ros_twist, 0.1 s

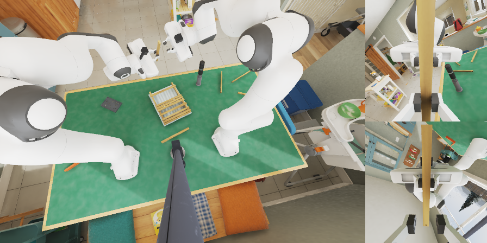R 530 -57 410, -34 94 0, -81 -29 -50, 30. L 522 13 379, 34 -94 0, -81 -30 -50, 14. Camera -105 -11 887, 35 -7 -93, -21 -98 0

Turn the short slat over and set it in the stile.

right_twist: {linear: {x: -0.015, y: 0.050, z: 0.000}, angular: {x: 0.00, y: 0.00, z: 0.00}}
right_gripper: {position: 0.025}
left_twist: {linear: {x: 0.000, y: 0.001, z: 0.000}, angular: {x: 0.00, y: 0.00, z: 0.00}}
left_gripper: {position: 0.000}
